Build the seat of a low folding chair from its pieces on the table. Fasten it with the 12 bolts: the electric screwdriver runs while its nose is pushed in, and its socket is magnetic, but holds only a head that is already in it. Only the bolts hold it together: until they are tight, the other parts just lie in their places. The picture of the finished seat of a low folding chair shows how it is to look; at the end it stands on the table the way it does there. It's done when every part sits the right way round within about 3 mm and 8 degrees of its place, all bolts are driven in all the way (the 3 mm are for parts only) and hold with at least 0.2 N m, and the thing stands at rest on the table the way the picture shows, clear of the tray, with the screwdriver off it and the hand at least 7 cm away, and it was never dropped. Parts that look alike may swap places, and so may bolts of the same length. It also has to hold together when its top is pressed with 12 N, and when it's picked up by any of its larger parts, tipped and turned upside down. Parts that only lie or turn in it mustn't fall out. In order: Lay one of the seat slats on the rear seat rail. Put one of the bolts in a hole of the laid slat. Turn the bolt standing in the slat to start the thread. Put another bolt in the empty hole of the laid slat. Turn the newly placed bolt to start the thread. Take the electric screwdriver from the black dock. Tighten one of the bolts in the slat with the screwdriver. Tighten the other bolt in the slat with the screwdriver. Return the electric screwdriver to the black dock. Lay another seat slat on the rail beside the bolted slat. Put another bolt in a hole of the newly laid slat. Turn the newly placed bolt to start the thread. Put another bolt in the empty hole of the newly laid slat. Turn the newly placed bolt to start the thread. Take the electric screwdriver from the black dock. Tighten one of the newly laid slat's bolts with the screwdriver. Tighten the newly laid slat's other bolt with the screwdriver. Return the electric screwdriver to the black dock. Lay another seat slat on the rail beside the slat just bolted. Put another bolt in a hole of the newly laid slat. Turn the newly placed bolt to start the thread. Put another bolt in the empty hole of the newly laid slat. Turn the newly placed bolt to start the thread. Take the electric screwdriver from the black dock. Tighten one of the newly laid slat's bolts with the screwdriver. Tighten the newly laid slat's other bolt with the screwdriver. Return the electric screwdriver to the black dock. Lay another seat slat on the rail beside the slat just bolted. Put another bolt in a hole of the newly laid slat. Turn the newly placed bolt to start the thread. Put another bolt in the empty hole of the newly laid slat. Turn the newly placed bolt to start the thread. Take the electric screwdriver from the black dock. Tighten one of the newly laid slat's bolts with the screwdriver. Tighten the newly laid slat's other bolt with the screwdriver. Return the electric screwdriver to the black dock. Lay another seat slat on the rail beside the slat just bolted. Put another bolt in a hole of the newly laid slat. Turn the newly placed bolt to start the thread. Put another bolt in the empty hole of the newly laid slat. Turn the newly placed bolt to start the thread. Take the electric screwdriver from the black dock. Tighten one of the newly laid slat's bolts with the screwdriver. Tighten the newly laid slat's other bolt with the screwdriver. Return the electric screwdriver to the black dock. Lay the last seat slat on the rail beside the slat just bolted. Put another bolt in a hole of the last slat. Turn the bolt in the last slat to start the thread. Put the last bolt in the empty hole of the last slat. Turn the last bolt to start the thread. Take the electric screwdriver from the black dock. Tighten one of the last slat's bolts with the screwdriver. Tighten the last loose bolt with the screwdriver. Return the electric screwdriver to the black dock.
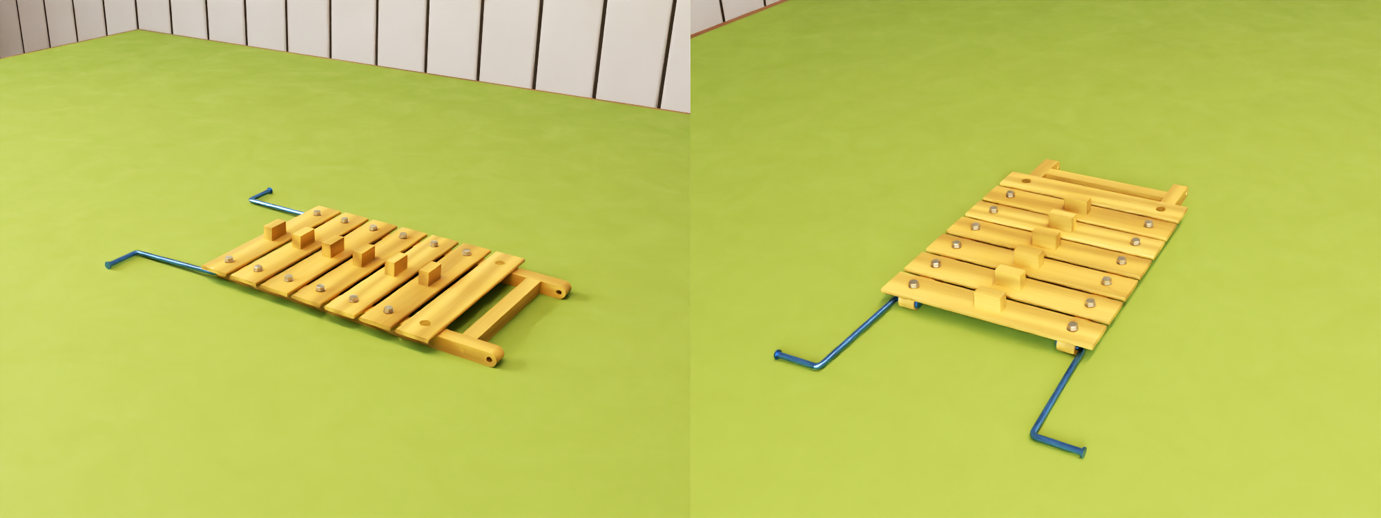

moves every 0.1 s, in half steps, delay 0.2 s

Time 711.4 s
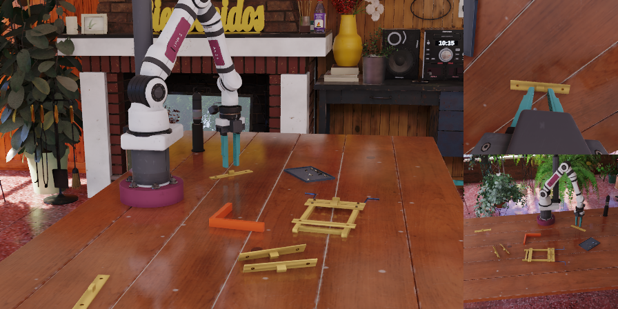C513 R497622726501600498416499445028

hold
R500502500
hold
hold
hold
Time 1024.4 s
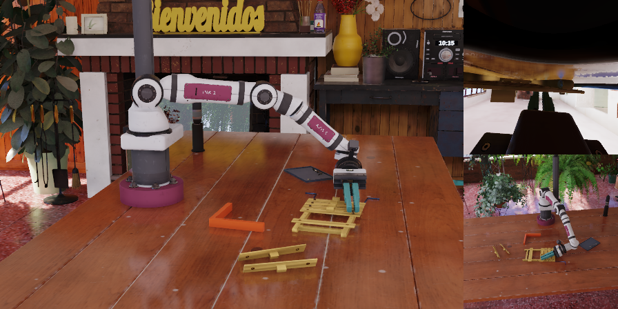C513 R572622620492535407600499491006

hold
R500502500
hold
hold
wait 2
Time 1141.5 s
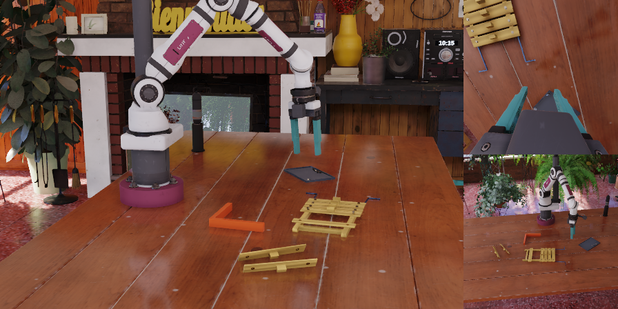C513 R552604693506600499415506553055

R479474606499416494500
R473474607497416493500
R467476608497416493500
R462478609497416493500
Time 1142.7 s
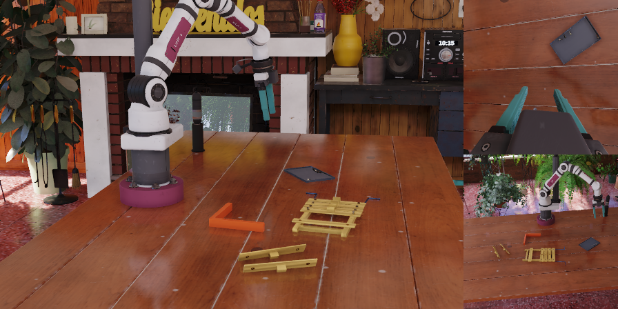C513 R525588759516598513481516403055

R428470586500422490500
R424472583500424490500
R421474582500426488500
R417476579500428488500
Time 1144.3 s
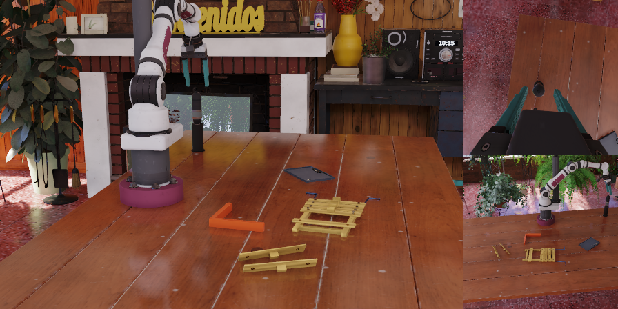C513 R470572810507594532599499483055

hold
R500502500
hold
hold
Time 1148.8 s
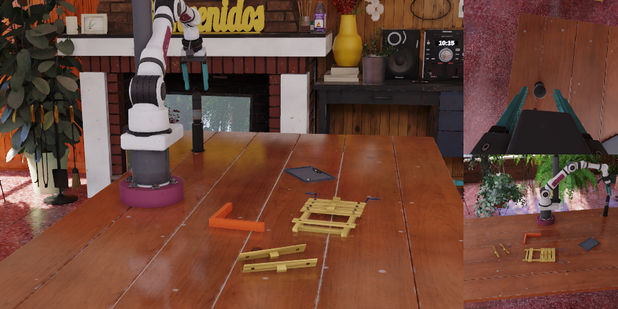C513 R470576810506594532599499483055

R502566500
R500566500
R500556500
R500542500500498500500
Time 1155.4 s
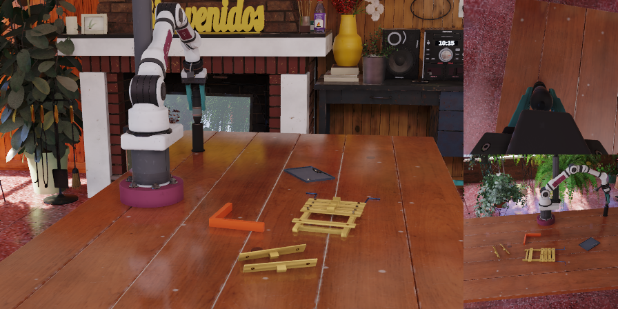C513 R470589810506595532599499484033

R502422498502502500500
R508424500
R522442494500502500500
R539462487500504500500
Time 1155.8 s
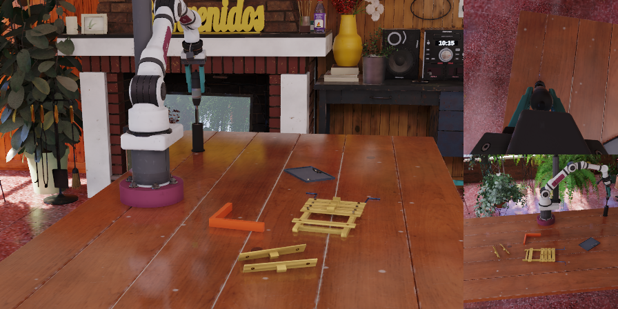C513 R470573810505594532599500483033

R558482477500508500500
R571494469500510500500
R578500465500512500500
R581504461500512500500
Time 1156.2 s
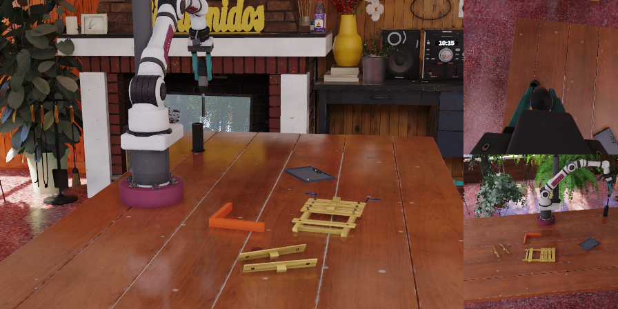C513 R480566806506594532598501479033

R580506459500514498500
R578504456498516498500
R578504454498516500500
R577504450498516500500
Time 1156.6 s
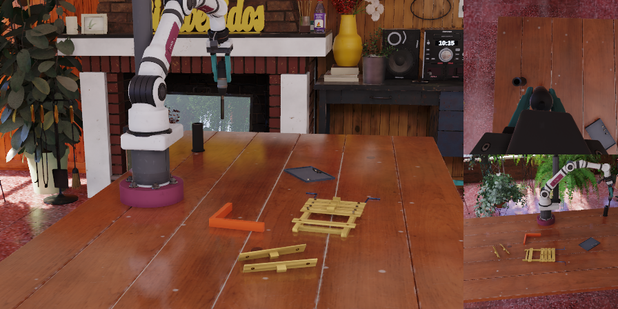C513 R497567798509594532595501470033

R576506448500516500500
R576508446500518500500
R573508441498520498500
R565506437498520498500
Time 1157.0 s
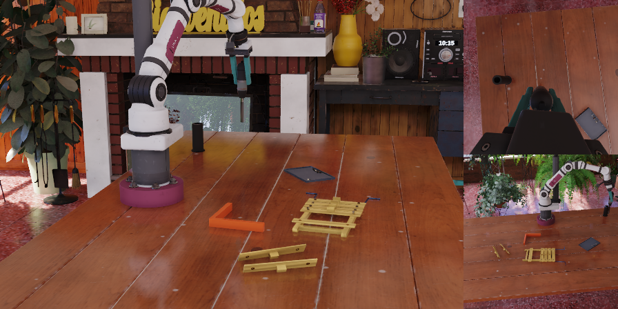C513 R513569787512594531591502459033

R561506437498520500500
R561506437498520500500
R559506436500522500500
R558504436500522500500
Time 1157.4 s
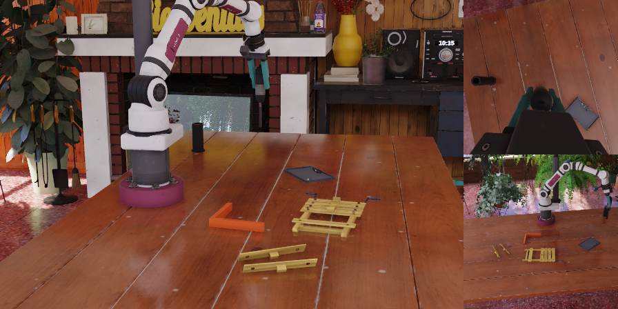C513 R527570774517594528584501446033

R554504433498522500500
R553506427498524500500
R551506427498524500500
R549504426498524500500
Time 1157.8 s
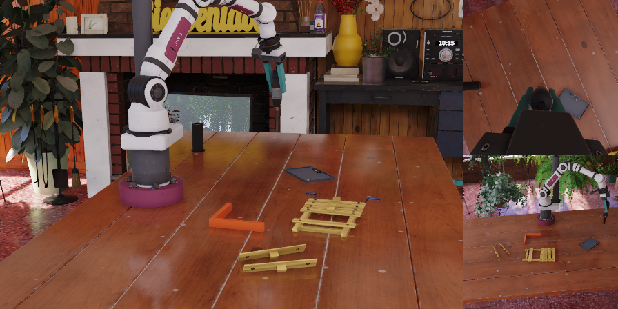C513 R539572759521594525574501433033

R544506423498524498500
R539508418500524498500
R537508416500526500500
R537508416498526502500
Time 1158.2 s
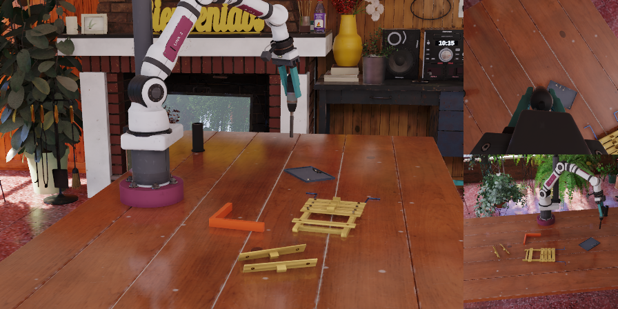C513 R548573745525594521563501422033

R535506415498526500500
R531504414498526500500
R527504414498526500500
R524504411498526500500
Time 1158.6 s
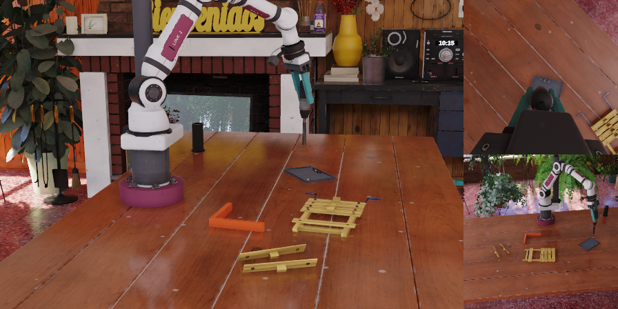C513 R557575725529594516545501411033

R522504411498524500500
R518502410498526500500
R510504408498526500500
R504508409498526500500
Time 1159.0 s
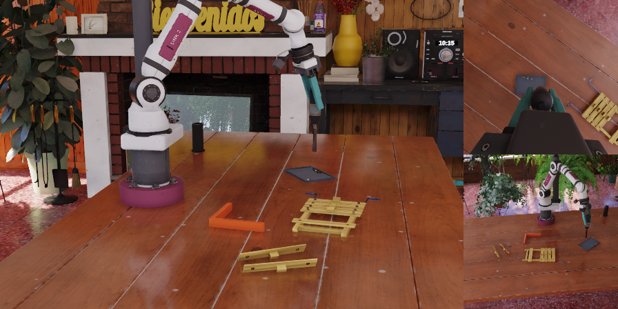C513 R561576709531594511530501405033

R500510408500524500500
R500510408500524500500
R500508408498524500500
R499506410498524502500
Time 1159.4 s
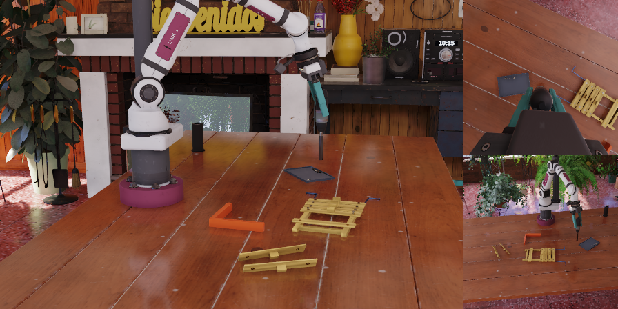C513 R562578689533594505512501401033

R495506413498524502500
R490508416498524500500
R484508415498522500500
R476508414498520500500
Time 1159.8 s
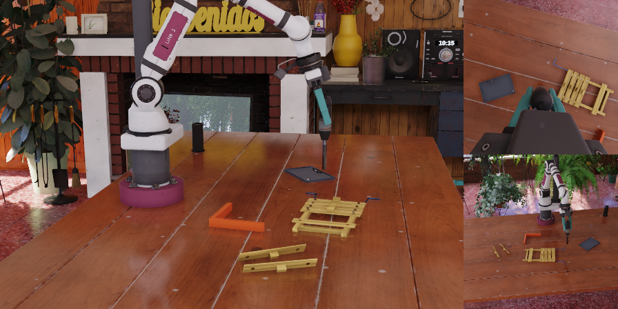C513 R561580668533594498492501400033

R472506413498520500500
R468506412500520502500
R466508414500518502500
R461512417498516502500
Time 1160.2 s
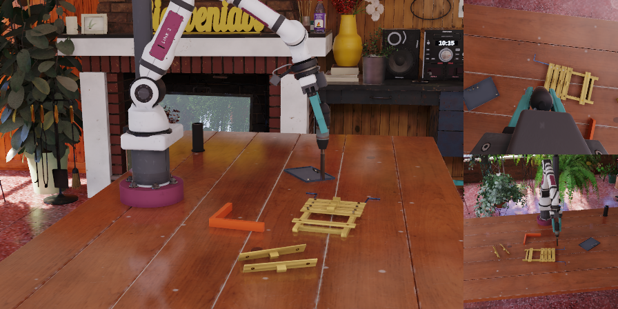C513 R556582650533594493478501403033

R463514428498514502500
R467514440498512500500
R477514461498508500500
R486518479
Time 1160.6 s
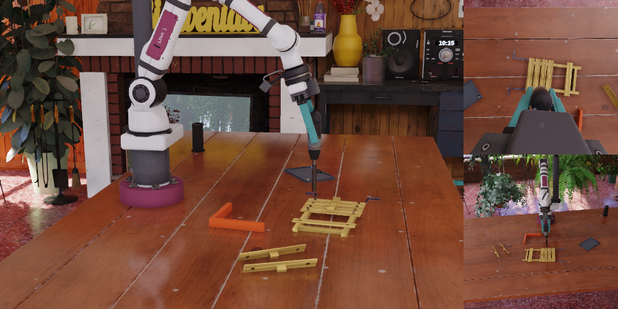C513 R548585633531594490467501406033

R494518491500502502500
R498516498
R500510500
R500504500
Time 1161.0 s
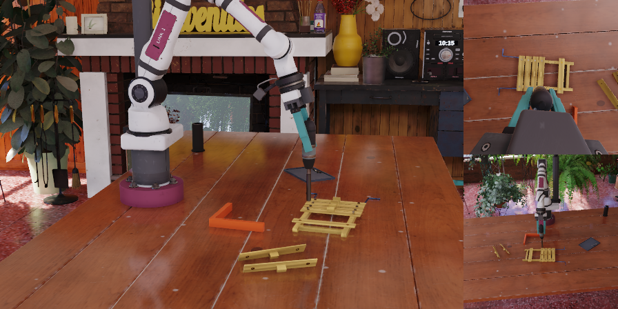C513 R546589629531594488464500407033

hold
hold
hold
hold
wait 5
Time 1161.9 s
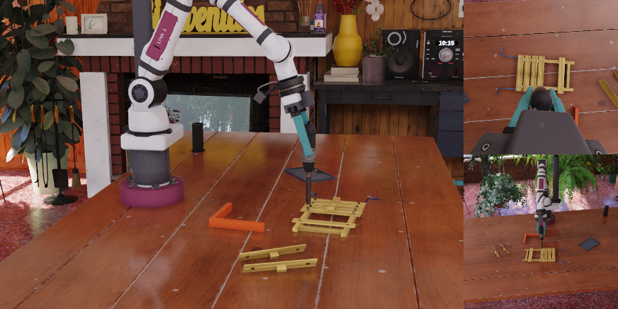C513 R546590629531594488464500407033

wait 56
R498502500
R498506500
R498508500
R500508500
R500508500
R500508500
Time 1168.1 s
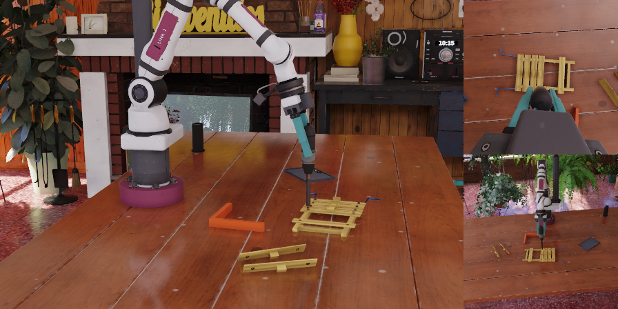C513 R545592629531594488464500407033

R500508500
hold
hold
R500506500
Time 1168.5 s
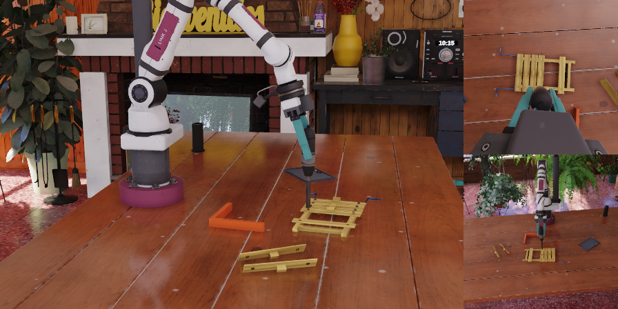C513 R546593629531594488464500407033

hold
hold
hold
R500506500
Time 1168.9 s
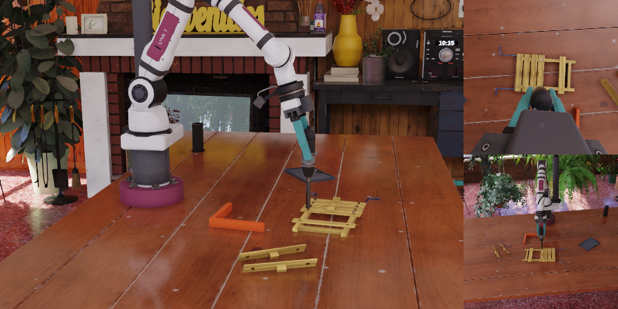C513 R546593629531594488464500407033

hold
R500506500
hold
R500506500
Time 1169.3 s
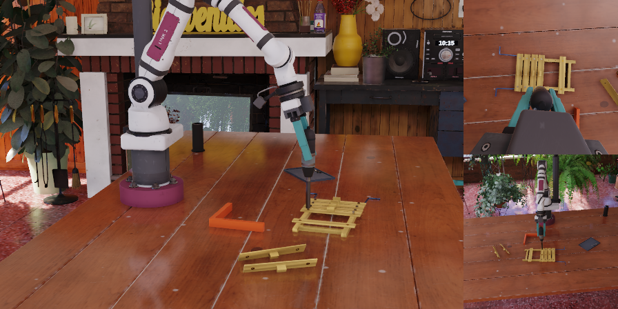C513 R546593629531594488464500407033

hold
hold
R500506500
hold
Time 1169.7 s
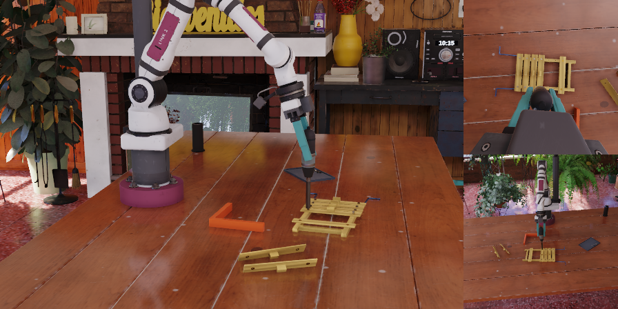C513 R546593629531594488464500407033

hold
R500506500
hold
hold
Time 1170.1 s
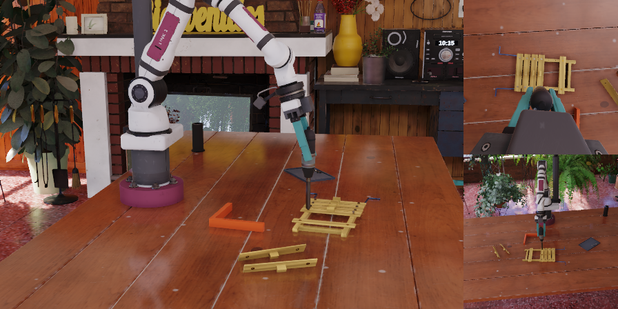C513 R546594629531594488464500407033

R500506502
hold
R500506500
hold
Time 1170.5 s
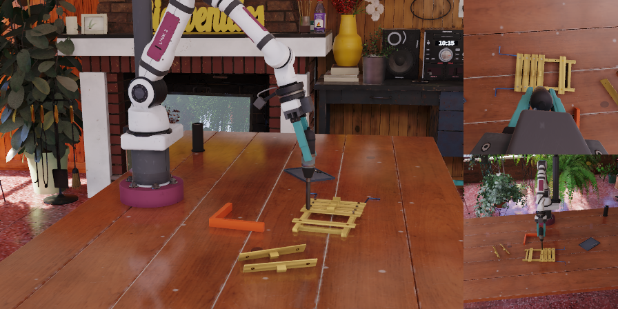C513 R546594629531594488464500407033

hold
hold
R500506500
hold
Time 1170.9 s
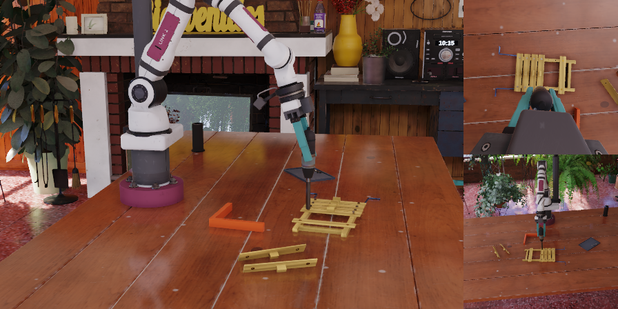C513 R546594629531594488464500407033

hold
R500506500
hold
hold
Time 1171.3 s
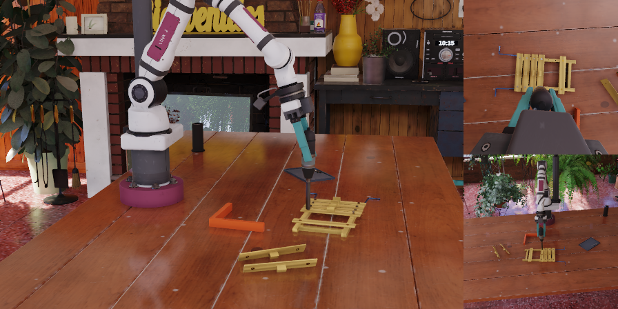C513 R546594629531594488464500407033

R500506500
hold
hold
R498506500
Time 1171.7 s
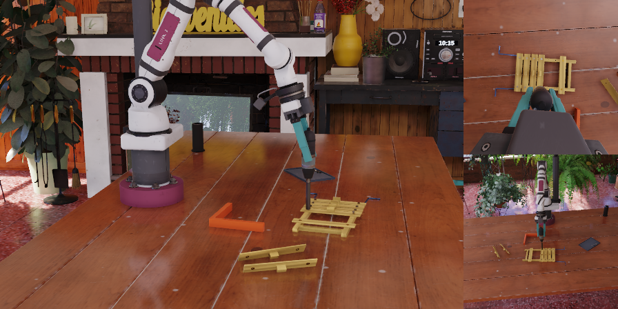C513 R546594629531594488464500407033

hold
R500506500
hold
hold
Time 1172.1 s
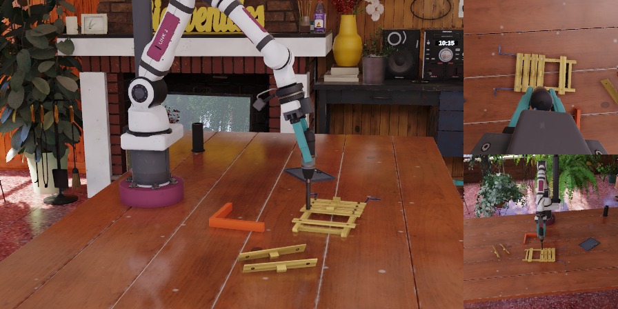C513 R546594629531594489465500406033

hold
R498508500
hold
hold
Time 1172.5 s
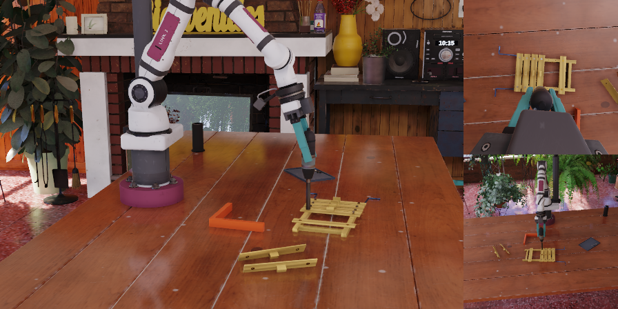C513 R546595629531594488464500407033

R500506500
hold
hold
hold
hold
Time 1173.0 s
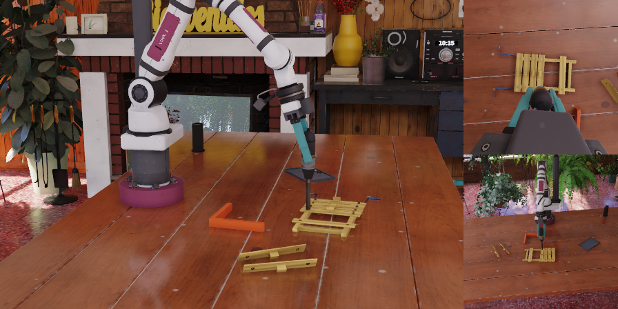C513 R546595629531594488464500407033

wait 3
R500504502
R500502502
R502500500500500502500
R506498499501500504500
R511500496504500509500
R516502491507500514500
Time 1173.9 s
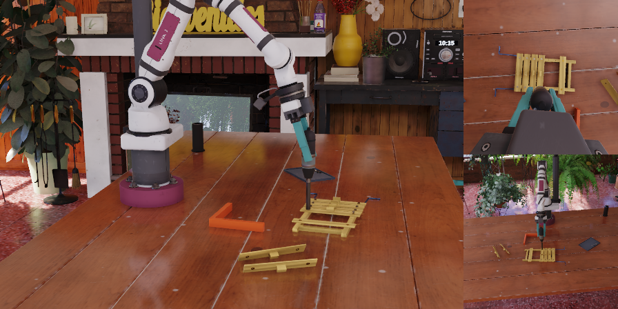C513 R546594629530595488464500407033

R519504487511500516500
R521504488511500514500
R523504486509500514500
R523504484507500514500
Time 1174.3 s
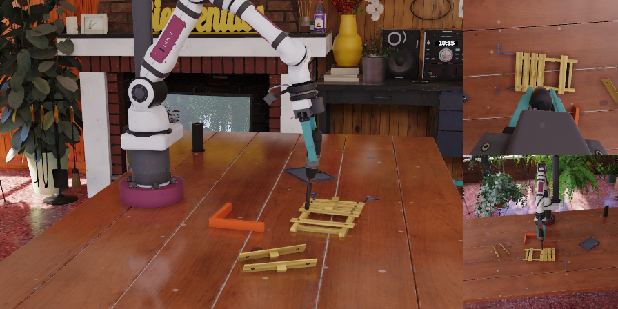C513 R549594627517598496464502407033

R522506484507502514500
R521508486509500514500
R521508486509500514500
R521506486509500514500
